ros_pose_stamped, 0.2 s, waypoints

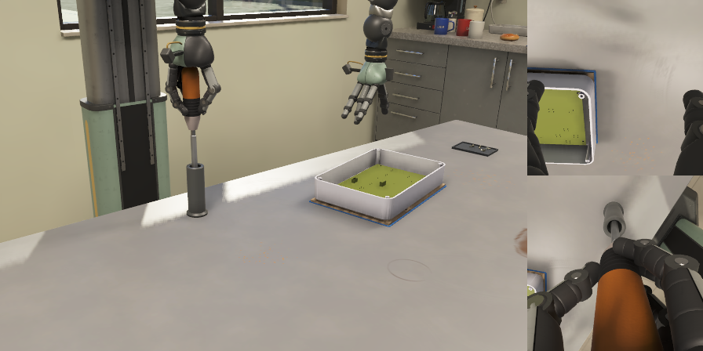R 360 -56 249, -3 1 -100, -86 -51 2, 30, tips 0 -21 144, 23 7 146, 0 27 146, -23 7 146. L 354 521 142, 0 0 -100, -18 98 0, 126, tips 0 75 145, 23 -103 129, 0 -74 147, -23 -102 129. Base. Camera 1325 -632 514, -73 58 -35, 62 78 1
right_pose: {position: {x: 0.3595, y: -0.0557, z: 0.2492}, orientation: {x: 0.868, y: -0.496, z: -0.015, w: 0.005}}
right_gripper: {position: 0.0299}
right_thumb: {thumb_x: 0.0000, thumb_y: -0.0209, thumb_z: 0.1444}
right_index: {index_x: 0.0230, index_y: 0.0075, index_z: 0.1465}
right_middle: {middle_x: 0.0000, middle_y: 0.0267, middle_z: 0.1464}
right_ring: {ring_x: -0.0230, ring_y: 0.0072, ring_z: 0.1464}
left_pose: {position: {x: 0.3540, y: 0.5206, z: 0.1422}, orientation: {x: -0.090, y: 0.996, z: -0.001, w: 0.002}}
left_gripper: {position: 0.1261}
left_thumb: {thumb_x: 0.0000, thumb_y: 0.0753, thumb_z: 0.1452}
left_index: {index_x: 0.0230, index_y: -0.1026, index_z: 0.1292}
left_middle: {middle_x: 0.0000, middle_y: -0.0738, middle_z: 0.1466}
left_ring: {ring_x: -0.0230, ring_y: -0.1024, ring_z: 0.1295}
base: {forward: 0.0000, left: 0.0000, turn_left: 0.000}

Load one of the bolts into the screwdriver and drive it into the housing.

right_pose: {position: {x: 0.3600, y: -0.0554, z: 0.2886}, orientation: {x: 0.868, y: -0.496, z: -0.015, w: 0.006}}
right_gripper: {position: 0.0153}
right_thumb: {thumb_x: 0.0000, thumb_y: 0.0050, thumb_z: 0.1320}
right_index: {index_x: 0.0230, index_y: -0.0059, index_z: 0.1394}
right_middle: {middle_x: 0.0000, middle_y: 0.0108, middle_z: 0.1414}
right_ring: {ring_x: -0.0230, ring_y: -0.0061, ring_z: 0.1403}
left_pose: {position: {x: 0.3539, y: 0.5204, z: 0.1422}, orientation: {x: -0.090, y: 0.996, z: -0.001, w: 0.002}}
left_thumb: {thumb_x: 0.0000, thumb_y: 0.0756, thumb_z: 0.1450}
left_index: {index_x: 0.0230, index_y: -0.1020, index_z: 0.1289}
left_middle: {middle_x: 0.0000, middle_y: -0.0742, middle_z: 0.1465}
left_ring: {ring_x: -0.0230, ring_y: -0.1023, ring_z: 0.1295}
